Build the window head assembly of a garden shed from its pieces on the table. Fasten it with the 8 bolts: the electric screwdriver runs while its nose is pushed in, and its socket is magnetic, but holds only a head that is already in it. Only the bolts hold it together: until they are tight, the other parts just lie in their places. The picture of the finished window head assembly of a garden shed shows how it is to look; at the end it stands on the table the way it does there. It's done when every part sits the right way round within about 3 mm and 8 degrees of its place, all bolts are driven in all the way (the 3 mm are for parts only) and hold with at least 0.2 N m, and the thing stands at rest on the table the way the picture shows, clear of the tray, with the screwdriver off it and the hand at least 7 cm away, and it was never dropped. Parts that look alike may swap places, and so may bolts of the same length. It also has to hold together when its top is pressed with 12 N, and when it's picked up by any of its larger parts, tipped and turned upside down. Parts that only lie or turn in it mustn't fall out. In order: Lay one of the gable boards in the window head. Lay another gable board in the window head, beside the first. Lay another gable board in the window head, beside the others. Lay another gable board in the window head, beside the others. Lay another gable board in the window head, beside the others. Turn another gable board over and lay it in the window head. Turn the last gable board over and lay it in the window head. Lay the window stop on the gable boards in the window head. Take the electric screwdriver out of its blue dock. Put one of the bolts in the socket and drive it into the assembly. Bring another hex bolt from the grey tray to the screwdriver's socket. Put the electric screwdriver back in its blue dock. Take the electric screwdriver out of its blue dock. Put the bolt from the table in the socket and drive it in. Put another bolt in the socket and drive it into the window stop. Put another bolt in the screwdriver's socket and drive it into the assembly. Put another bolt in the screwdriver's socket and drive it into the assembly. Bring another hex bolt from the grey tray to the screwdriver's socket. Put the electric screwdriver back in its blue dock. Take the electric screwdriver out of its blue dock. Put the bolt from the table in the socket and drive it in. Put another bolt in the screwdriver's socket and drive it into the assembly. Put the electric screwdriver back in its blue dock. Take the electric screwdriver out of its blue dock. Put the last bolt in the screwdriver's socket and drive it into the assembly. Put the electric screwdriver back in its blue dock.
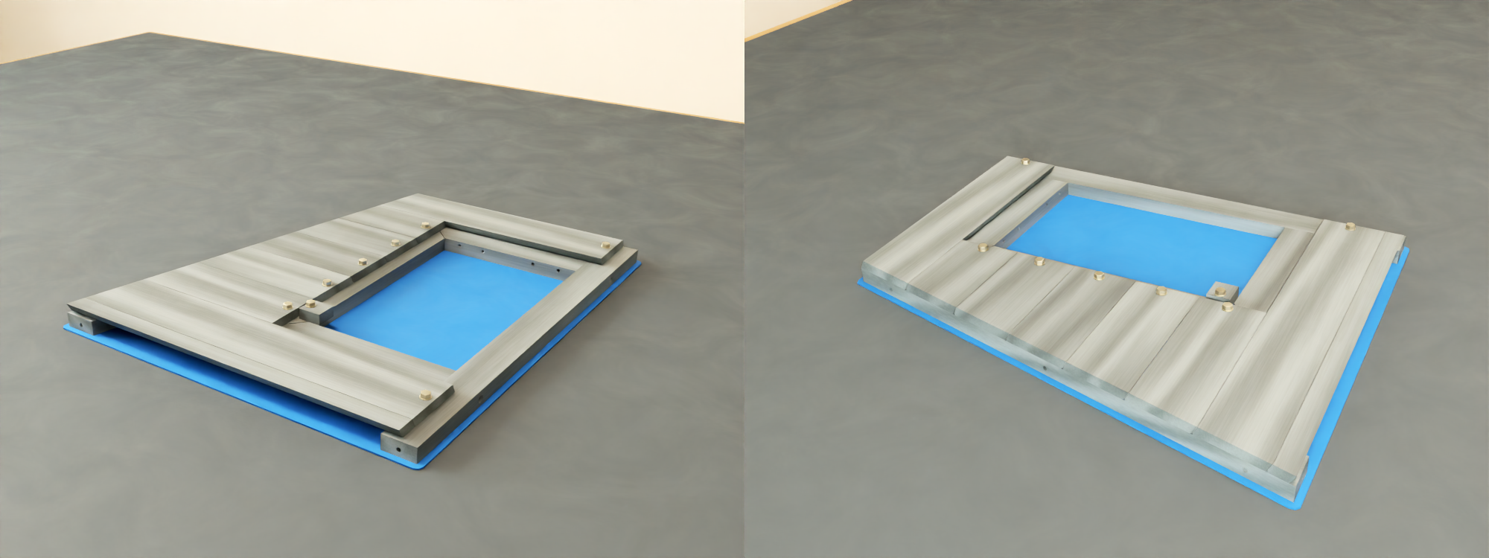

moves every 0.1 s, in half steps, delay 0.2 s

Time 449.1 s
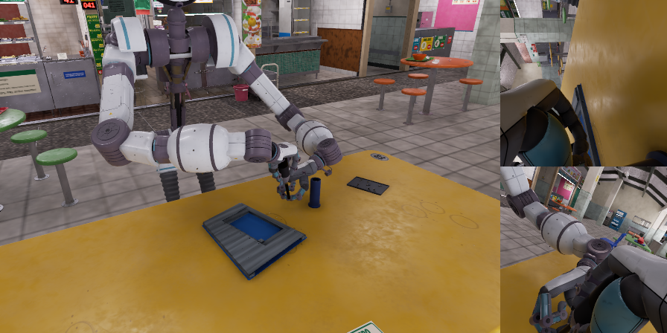C524 R529629522512593534577469557024t522531653i535574655m509577654e395589502 L535661531471555422594500466000t525449633i528433635m509444581e549622669

R501500498506536512500
R501498498506536512500
R501500498506534512500
R501498498506534512500e477480487 Lt499498499
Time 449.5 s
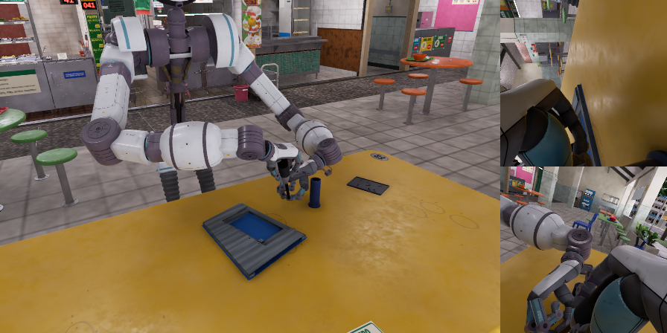C524 R530629522512593536591475533024t522531653i535574655m509577654e388587500 L535661531471555422594500466000t525449633i528433635m509444581e549622669

R501498498506534512500
R500498496506534512500
R501498498506534512500e485478489
R501498498504530511500
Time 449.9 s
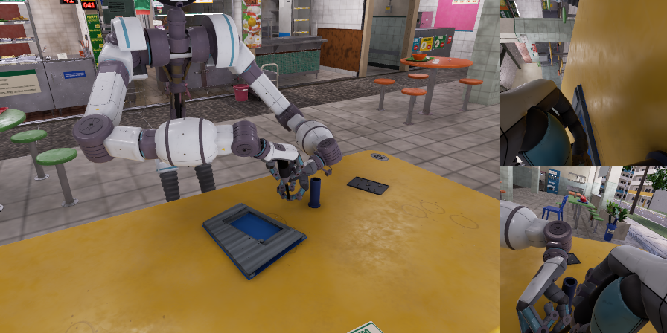C524 R530629521513592537598483507024t522531653i535574655m509577654e384583498 L535661531471555422594500466000t524449633i528433635m509444581e549622669

R501498498503524508500
R500500500501508503500
R499498502497490496500
R499498502496484494500e504498500
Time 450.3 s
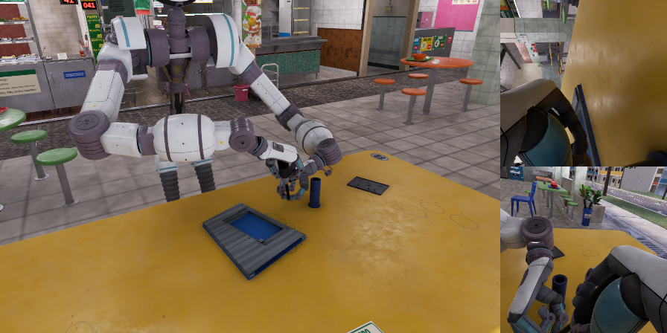C524 R530629521514591538599489491024t522531653i535574655m509577654e383581496 L535661531471555422594500466000t524449633i528434635m509444581e549622669

Ri497487495
Lt500498499
hold
hold
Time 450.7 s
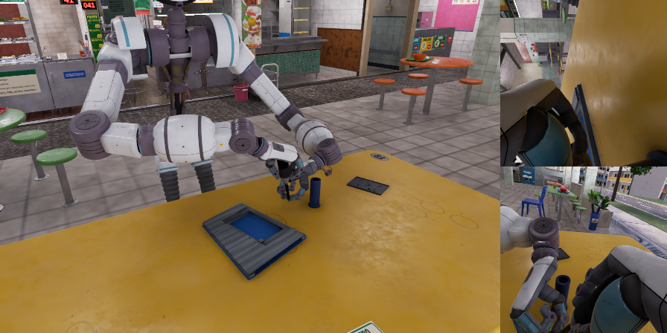C524 R530629521513592538599486498024t522531653i535574655m509577654e383580496 L535661531471555422594500466000t524448633i528434634m509444581e549622669

hold
R501496498
R499492497
R498486495
R496480494
R496478494
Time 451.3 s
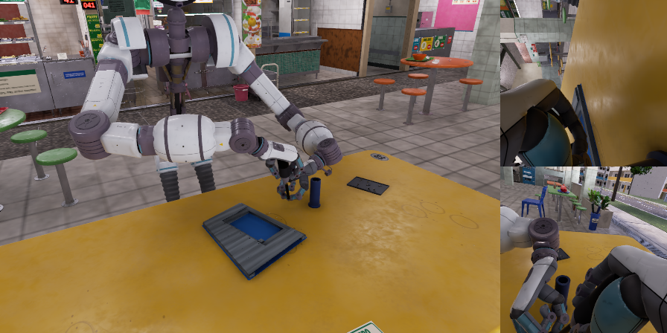C524 R530628521513592538599486498024t522531653i535574655m509577654e383580496 L535661531471555422594500466000t524448633i528434634m509444581e549622669

R496480494
R498486495 L500502500
R497490496
R500500500 L500498500
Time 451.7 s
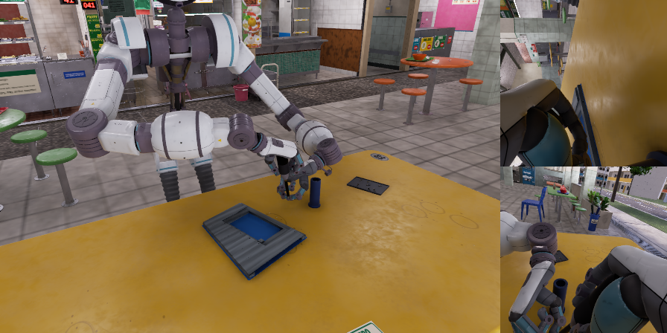C524 R529624519514592537599486498024t522531653i535574655m509577654e382578495 L535661531471555422594500466000t524448633i528434634m509444581e549622669

hold
hold
hold
hold
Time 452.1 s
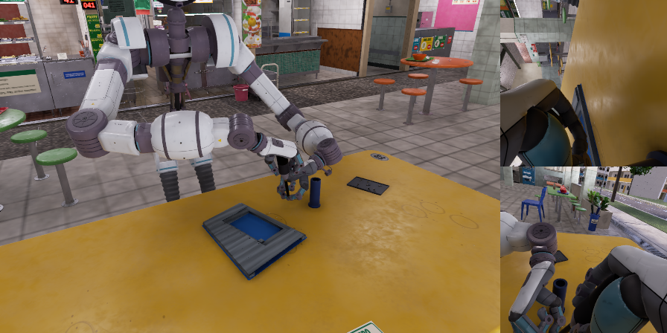C524 R529624520514592538599486498024t522531653i535574655m509577654e382579496 L535661531471555422594500466000t524448633i528434634m509444581e549622669

hold
hold
hold
hold
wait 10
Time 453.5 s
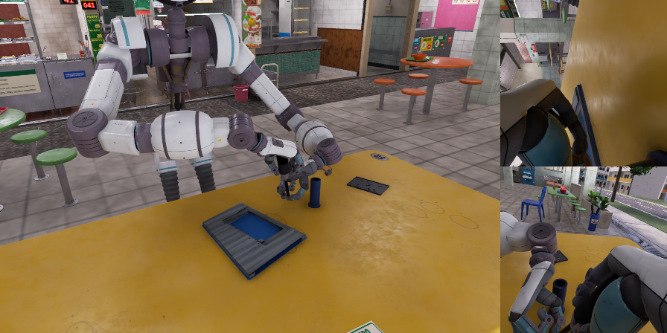C524 R529624520514592538599486498024t522531653i535574655m509577654e382579496 L535661531471555422594500466000t524448633i528434634m509444581e549622669

hold
hold
hold
hold
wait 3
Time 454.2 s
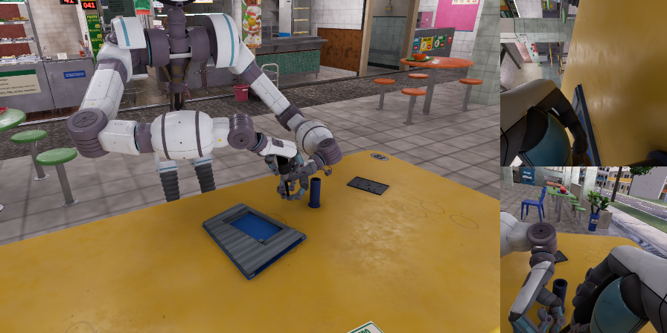C524 R529624520514592538599486498024t522531653i535574655m509577654e382579496 L535661531471555422594500466000t524448633i528434634m509444581e549622669

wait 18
Lt500497499m500501501
R498494499 Lt501492496i501507497m500501502
R497488496 L499502502t503486491i503513492
R491476496497502501500 Lt504482488i504517489m500500499
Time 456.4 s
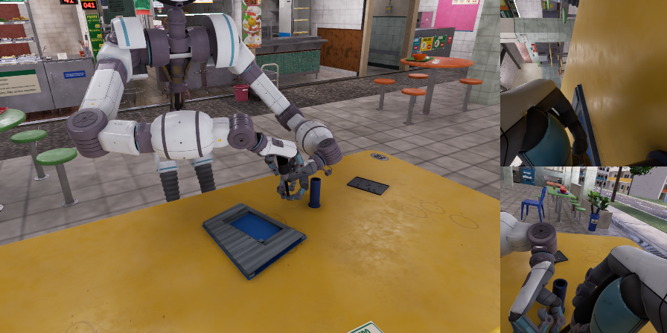C524 R529624519514592538599486498024t522531653i535574655m509577654e382579495 L535661531471555422594500466000t524448633i528435634m509445582e549622669

R481466498494502504500 Lt504481488i504517489m500499498
R457462511488506506500 L504498502m500499497
R432466528482510509500 L506498505502496501500
R414478541481510513500 L505498513504490506500t503483489i503516490
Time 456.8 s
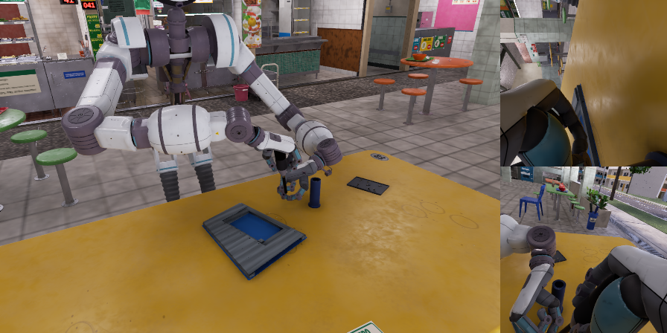C524 R525618520512594533599488496024t522531653i535574655m509577654e378574493 L535661532471555422594500466000t524448633i528435634m509444580e549622670

R410486546481510513500i497488496 L502498519506482510500t503483490i503515491
R410500550481510511500e443482500 L493496523509476513500t503484490
R413508554481508511500 L479494526510472516500t502487492i502512493m500500501
R424520548483508512500 L465494528512470517500t502489493i502510494m500501502
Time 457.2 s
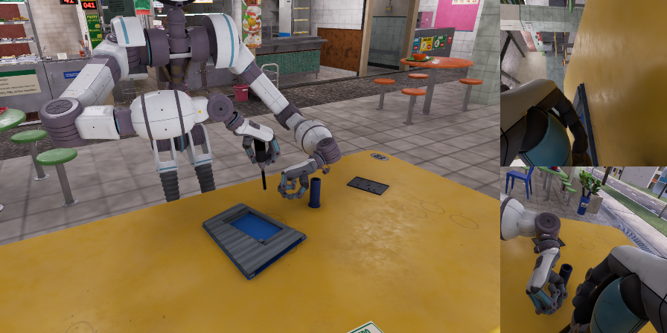C524 R505616528507598518599495489024t522531653i535574655m509577654e364568492 L536661535477558421597508478000t524447633i528435635m509444579e547622676

R440532538483508512500 L453492529512470517500m500501503
R465538523489506510500 L449490529510470516500t501490494
R486536511495502506500e503512504 L450488527510470516500t501490494i497508496m500500502
R498528504498500504500 L454486527512470517500t500496498i495502500
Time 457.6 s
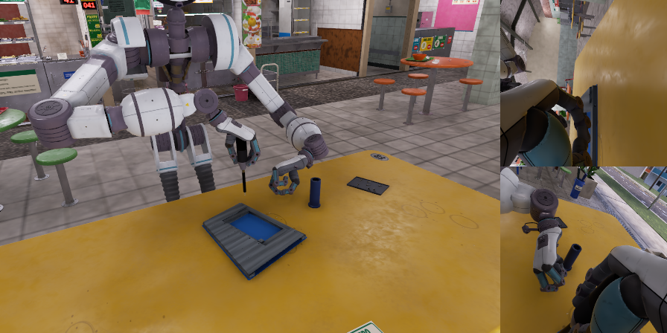C524 R492623536501600506599500483024t522531653i535574655m509577654e358571494 L527659541488563423598521502000t525446633i534438634m509445582e540622689

R501516498 L460484530512470517500t500497498i495501500m500500502
L468482529512470517500t501499498i497501499m500500503
R498500499 L477484529510470516500t502504499i499497500m500501506
L488486530510470516500t502508500i499491500m500500507
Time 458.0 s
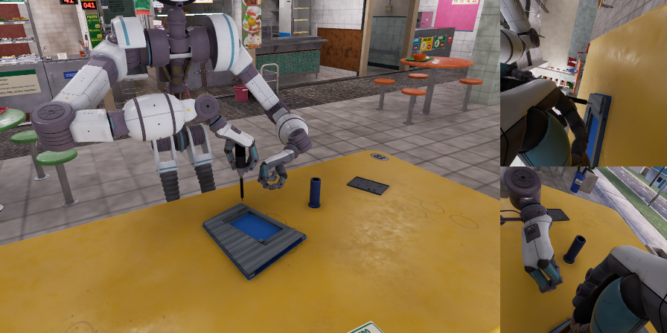C524 R492627536499600506599502483024t522531653i535574655m509577654e358573495 L519656547497570428591531527000t522448633i529436635m509445584e534621701

L499486530512470517500t502508501m500500507
L514486531512470517500i498493501
L528488531510470516500
L539490530510470516500t500501500
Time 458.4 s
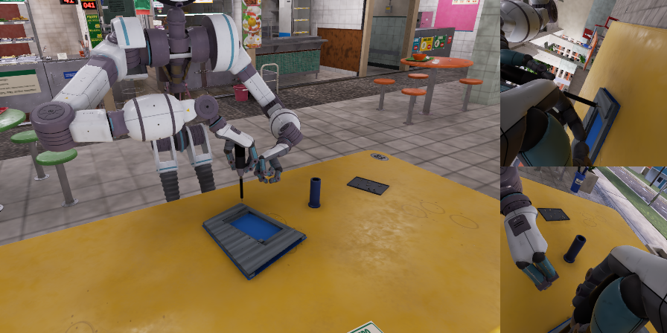C524 R491627536499600506599502483024t522531653i535574655m509577654e358573495 L519653554504576435578538550000t524456633i528428635m509446592e529618712

L553492529512470517500
L562494527513470515500
L570496524513470515500
L578498526511472514500
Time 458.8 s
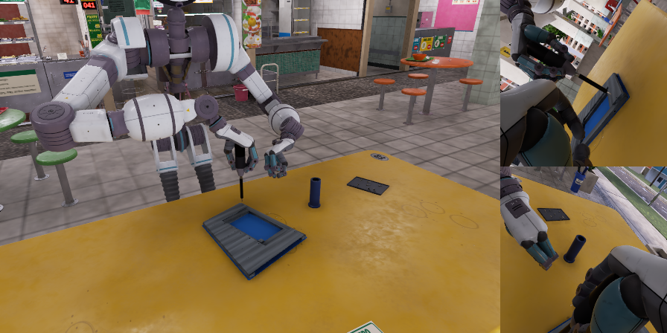C524 R491627536499600506599502483024t522531653i535574655m509577654e358573495 L530652561508582444559541569000t524457633i527426636m509446593e526614718

L586502529512472512500
L590504529512472512500e497494507
L590504525512472512500
L593506524512474512500
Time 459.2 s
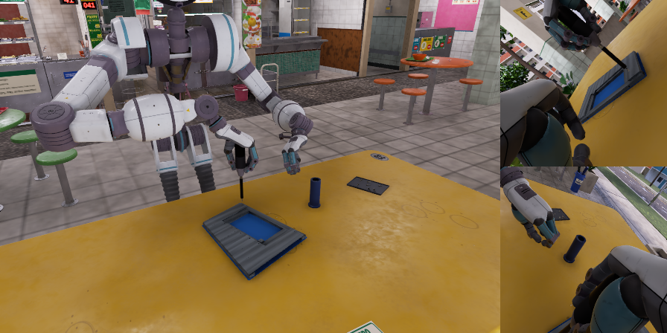C524 R491627536499600506599502483024t522531653i535574655m509577654e358573495 L548652567510588454539540583000t524457633i527426636m509446593e526612721

L595510523512474512500
L596512521510474511500
L595512518510474511500e514504484
L593512519512474512500
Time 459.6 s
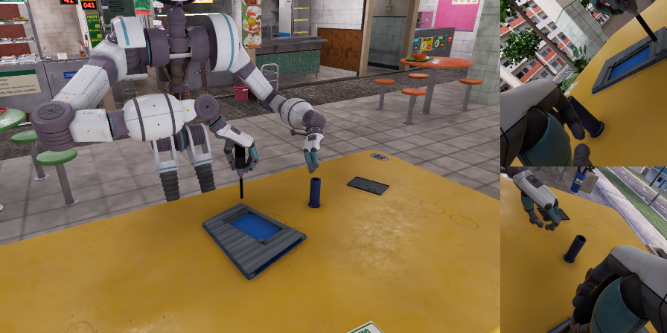C524 R491627536499600506599502483024t522531653i535574655m509577654e358572495 L569654573509592463517535592000t524457633i527426636m509446593e529611720

L592514521512474512500
L593514524513474510500
L593516524512472512500
L591516523512472512500
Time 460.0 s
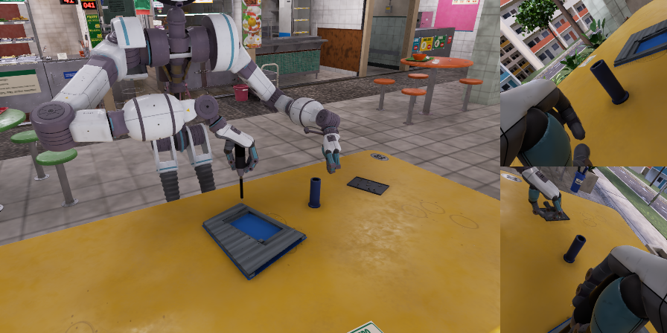C524 R491627536499600506599502483024t522531653i535574655m509577654e358572495 L589657578505596472496528596000t524457633i527426636m509446593e534610716

L588518524512472512500e523502475
L584520524512470512500
L579522524514470513500
L571516523514472513500
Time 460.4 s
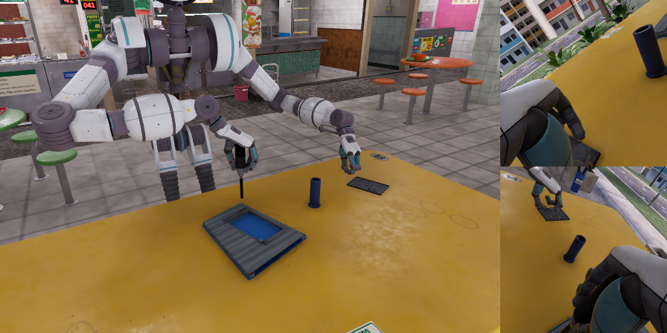C524 R491627536499600505599502483024t522531653i535574655m509577654e358573495 L608662583499598481473518594000t524457633i527426636m509446593e539610711

L562512523513472510500
L548510520511474510500
L534506516509478509500
L523504513506486505500
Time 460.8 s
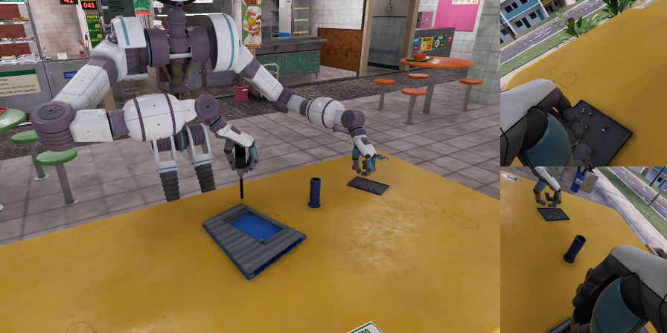C524 R491627536499600505599502483024t522531653i535574655m509577654e358573495 L622665589492599489452506588000t524457633i527426636m509446593e545609707

L514502509504494502500
hold
hold
hold
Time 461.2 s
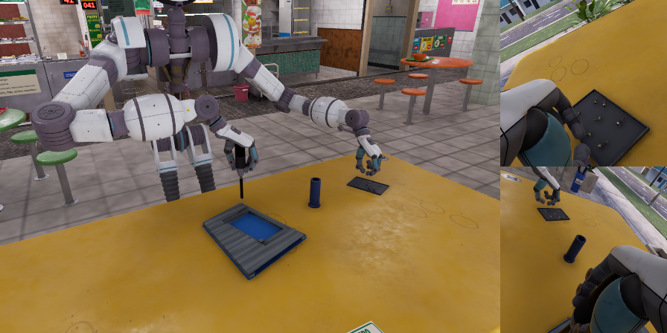C524 R491627536499600506599502483024t522531653i535574655m509577654e358573495 L625665591490599492446502584000t524457633i527426636m509446593e546609705

L500500500
hold
hold
hold
hold
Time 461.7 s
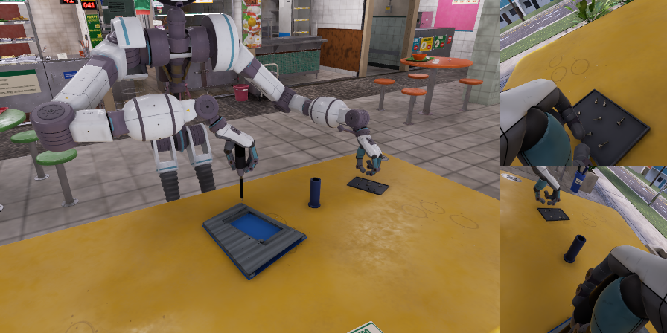C524 R491627536499600506599502483024t522531653i535574655m509577654e358573495 L625665591490599492447502585000t524457633i527426636m509446593e546609705

hold
hold
hold
hold
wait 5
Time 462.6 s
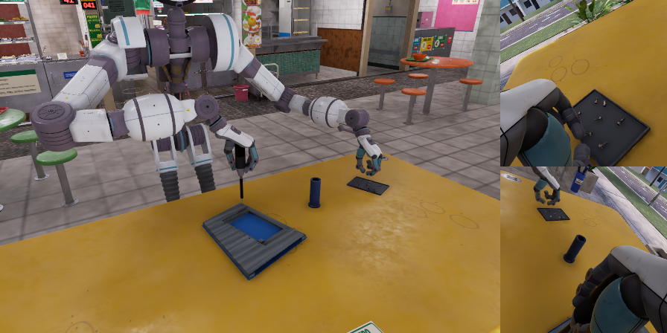C524 R491627536499600506599502483024t522531653i535574655m509577654e358573495 L625665591490599492447502585000t524457633i527426636m509446593e546609705

hold
R500500500
R501508503
R501514503
R500512500
R500508500
R500506500
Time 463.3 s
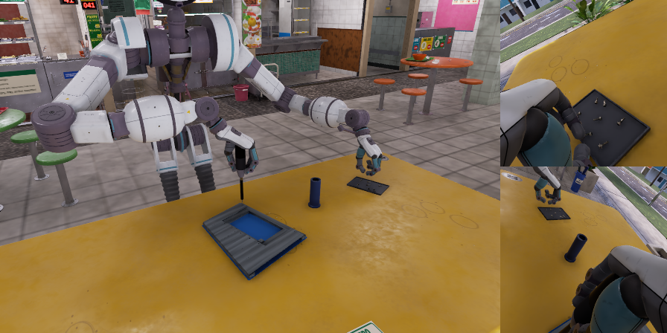C524 R492630536499600506599502483024t522531653i535574655m509577654e358574495 L625665591490599492447502585000t524457633i527426636m509446593e546609705

R500506500
R500504500
R499504502
R497500501
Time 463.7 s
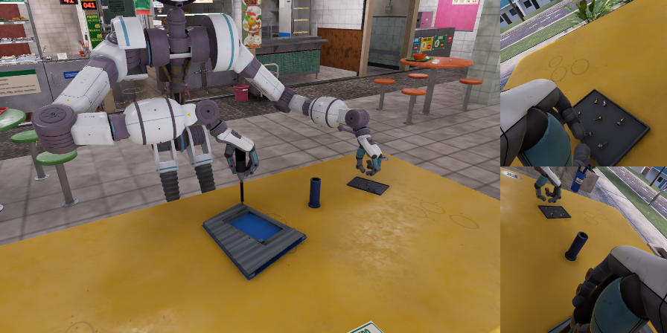C524 R492632536499600506599502483024t522531653i535574655m509577654e358575496 L625665591490599492447502585000t524457633i527426636m509446593e546609705

R498498499
R500498496
R504500497
R504498500t502533489
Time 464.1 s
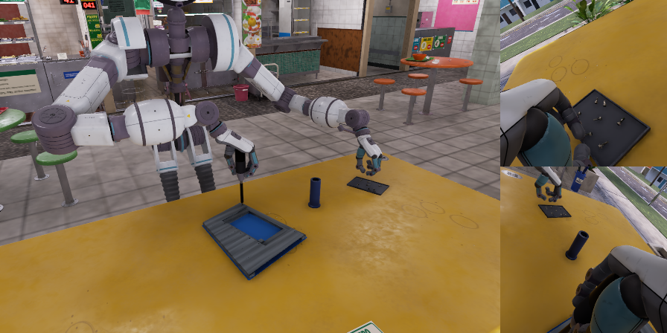C524 R491632536499600506599502483024t522531653i535574655m509577654e358575496 L625665591490599492447502585000t524457633i527426636m509446593e546609705

R505498504
R502498505
R499498506
R496498505
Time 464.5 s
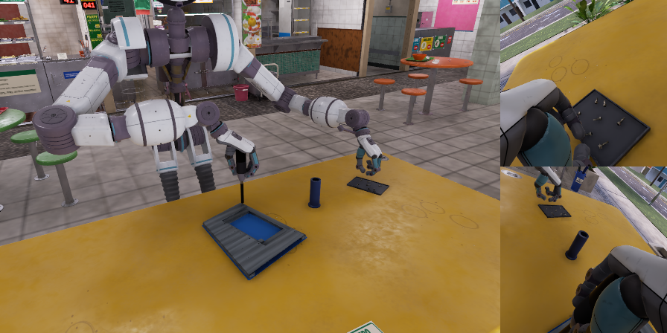C524 R492633537499600506599502483024t522531653i535574655m509577654e359576496 L625665591490599492447502585000t524457633i527426636m509446593e546609705

R495498502
R494498499
R495498496
R499498493m498483492
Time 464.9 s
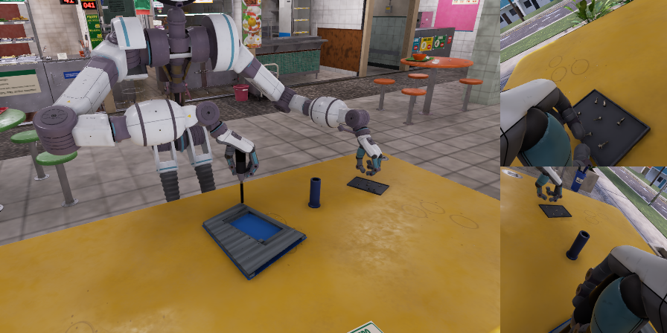C524 R491633537499600505599502483024t522531653i535574655m509577654e358576496 L625665591490599492447502585000t524457633i527426636m509446593e546609705

R503500495
R504500500
Rm500485493
R502500501
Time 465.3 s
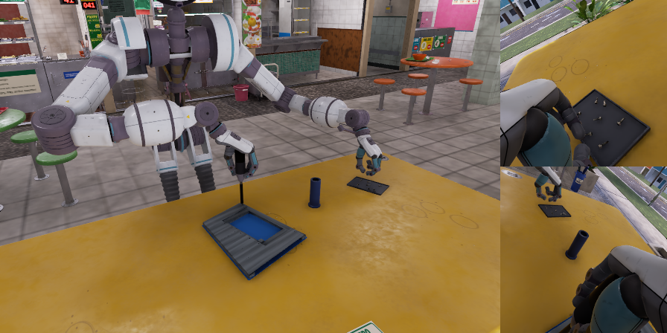C524 R491633536499600506599501483024t522531653i534574655m507577654e358576496 L625665591490599492447502585000t524457633i527426636m509446593e546609705

hold
hold
hold
hold
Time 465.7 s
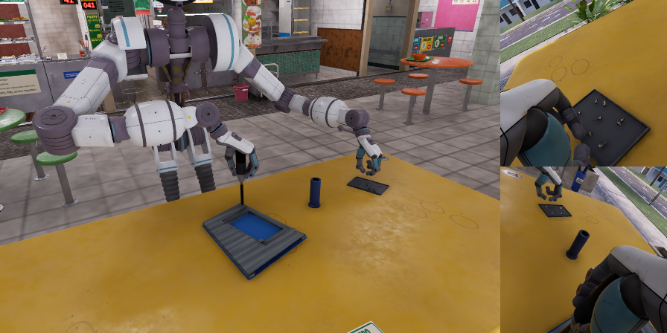C524 R492633536499600506599502483024t522531653i534574655m507577654e358576496 L625665591490599492447502585000t524457633i527426636m509446593e546609705

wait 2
R499504502
R499514502t502533489
R500520500
R500520500
R498516499t501533489
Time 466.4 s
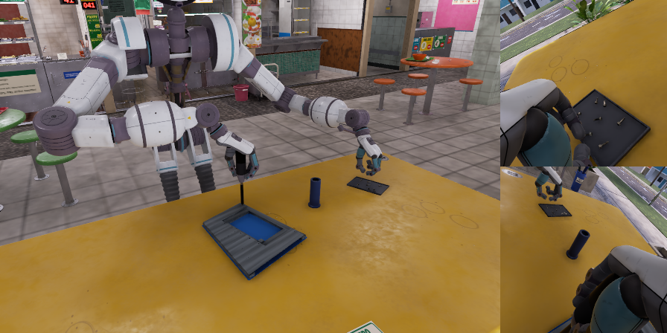C524 R492635537499600506599502483024t522531653i534574655m507577654e358577497 L625665591490599492447502585000t524457633i527426636m509446593e546609705

R498518499
hold
Rt503532490i497483493
hold
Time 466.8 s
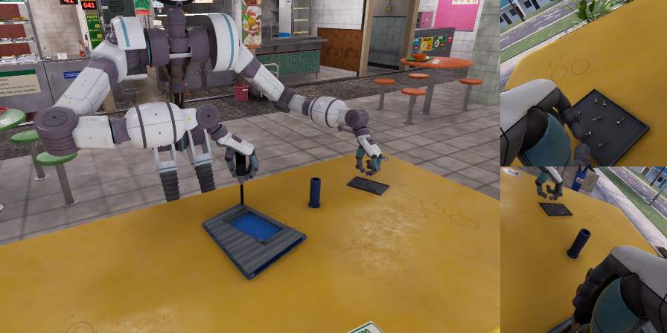C524 R492635537499600506599502483024t521531653i534574655m507577653e358577497 L625665591491599492447502585000t524457633i527426636m509446593e546609705

Rm501486494
hold
Re488548525
Ri496485494
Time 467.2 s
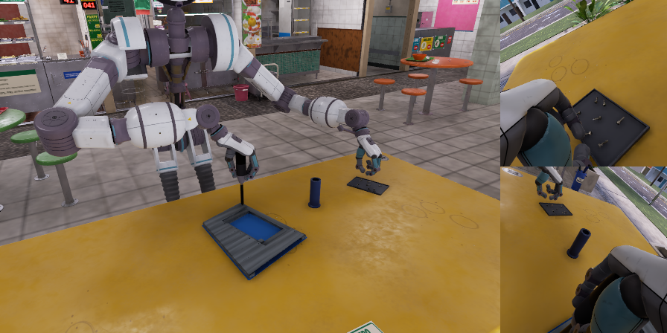C524 R492635537499600505599502483024t521531653i535573654m508577653e358578497 L625665591490599492447502585000t524457633i527426636m509446593e546609705

hold
hold
Ri496484494
hold
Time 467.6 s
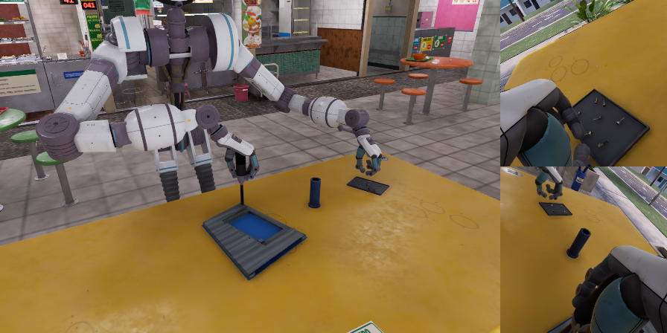C524 R492635537499600505599502483024t521531653i535573654m509577653e357583499 L625665591491599492447502585000t524457633i527426636m509446593e546609705

hold
hold
hold
hold
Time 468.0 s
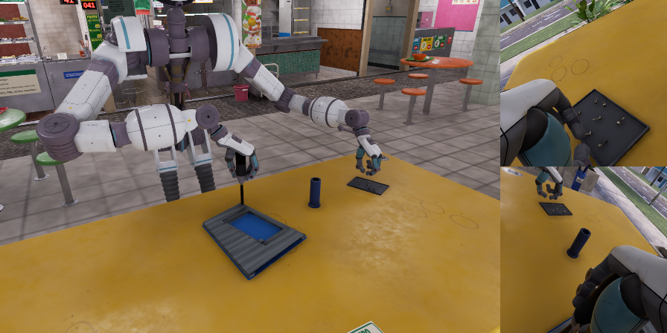C524 R492635537499600505599502483024t521531653i534573654m509577653e357583499 L625665591490599492447502585000t524457633i527426636m509446593e546609705

hold
hold
hold
hold
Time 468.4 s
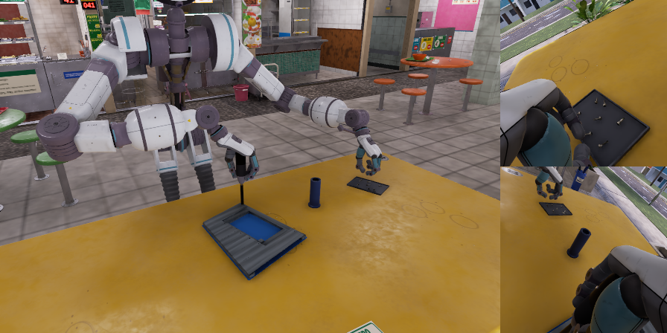C524 R492635537499600505599502483024t521531653i534573654m509577653e357583499 L625665591490599492447502585000t524457633i527426636m509446593e546609705

R498514499
hold
R500516500
hold
